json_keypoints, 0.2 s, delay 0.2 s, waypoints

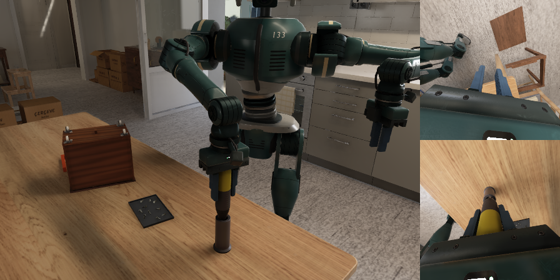R 565 5 168, 0 0 -100, 71 -70 0, 38. L 280 381 231, 0 0 -100, 89 46 0, 24. Base. Camera 1206 174 577, -88 -28 -38, -31 95 1
{"right": {"points": [565.4, 5.4, 288.0, 544.8, 25.3, 168.0, 585.9, -15.1, 168.0]}, "left": {"points": [280.0, 381.4, 350.8, 299.2, 391.3, 230.7, 260.0, 371.0, 230.8]}, "base": [0.0, 0.0, 0.000]}

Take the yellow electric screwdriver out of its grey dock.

{"right": {"points": [564.5, 8.0, 342.7, 557.0, 14.7, 222.7, 571.9, 0.2, 222.8]}, "left": {"points": [279.9, 381.1, 351.2, 298.6, 391.0, 231.0, 259.1, 371.2, 231.4]}, "base": [0.1, -0.4, -0.001]}
